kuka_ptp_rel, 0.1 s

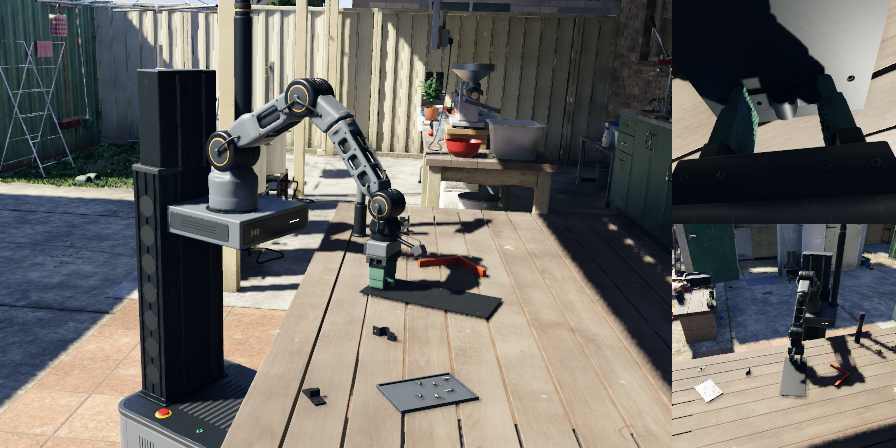R joints 2 52 88 -1 41 -9, 571 -18 24, 0 -1 -100, 14 -99 1, 54. Torso joints 480. Base. Camera 1387 -1403 571, -55 80 -25, 82 58 3

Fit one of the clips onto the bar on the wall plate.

PTP_REL {A1 0.00, A2 0.03, A3 -0.03, A4 0.05, A5 0.02, A6 -0.07}
GRIP(68.7)
